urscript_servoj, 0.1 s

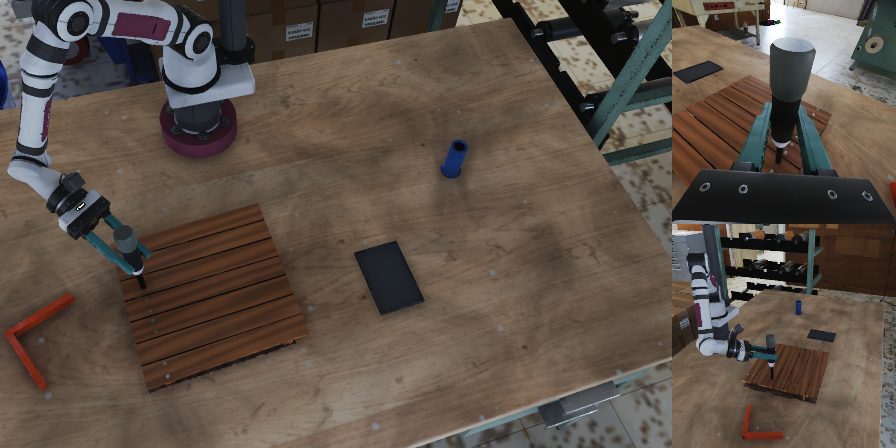R joints 57 44 109 53 88 2, 394 -187 164, 77 55 -33, 58 -81 0, 29. Camera 1003 -117 1210, -47 24 -85, 32 94 8
servoj([0.9959, 0.7765, 1.9099, 0.9211, 1.5301, 0.0306])
rq_move(162)

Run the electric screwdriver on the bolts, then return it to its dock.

servoj([0.9948, 0.7789, 1.9089, 0.9220, 1.5239, 0.0274])
rq_move(254)
